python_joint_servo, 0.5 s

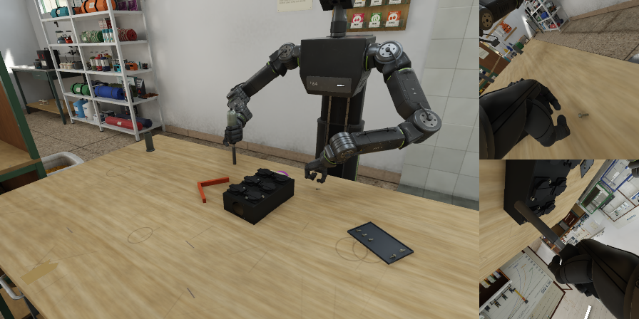R joints 31 47 -47 106 -5 -25 -35, 625 -190 221, 96 -25 -9, 24 96 -16, 0, tips 30 53 86, 16 29 61, 5 26 63, -7 22 60, -18 23 59. L joints 36 36 -56 92 81 -69 -61, 437 91 44, -2 0 -100, 14 99 0, 4, tips 15 -28 90, 15 -51 92, 5 -36 62, -8 -34 55, -18 -33 49. Torso joints 751. Base. Camera 1338 426 577, -72 -55 -42, -59 81 -5
right.servo_j([0.544, 0.819, -0.828, 1.851, -0.079, -0.428, -0.606])
right.gripper.move(0.000)
right.move_thumb(0.030, 0.053, 0.086)
right.move_index(0.016, 0.029, 0.061)
right.move_middle(0.005, 0.026, 0.063)
right.move_ring(-0.007, 0.022, 0.060)
right.move_little(-0.018, 0.023, 0.059)
left.servo_j([0.634, 0.626, -0.971, 1.608, 1.422, -1.196, -1.059])
left.gripper.move(0.004)
left.move_thumb(0.015, -0.028, 0.090)
left.move_index(0.015, -0.051, 0.092)
left.move_middle(0.005, -0.036, 0.062)
left.move_ring(-0.008, -0.034, 0.055)
left.move_little(-0.018, -0.033, 0.049)
torso.move(0.751)
base.move(0.000, 0.000, 0.000)

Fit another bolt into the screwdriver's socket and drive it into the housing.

right.servo_j([0.545, 0.822, -0.830, 1.854, -0.075, -0.430, -0.606])
right.move_thumb(0.029, 0.055, 0.085)
right.move_index(0.017, 0.037, 0.046)
right.move_middle(0.004, 0.038, 0.047)
right.move_ring(-0.009, 0.037, 0.044)
right.move_little(-0.019, 0.034, 0.038)
left.servo_j([0.840, 0.544, -1.244, 1.387, 1.647, -1.319, -1.452])
left.move_thumb(0.014, -0.028, 0.091)
left.move_index(0.015, -0.052, 0.092)
left.move_middle(0.006, -0.036, 0.062)
left.move_ring(-0.008, -0.034, 0.056)
torso.move(0.752)
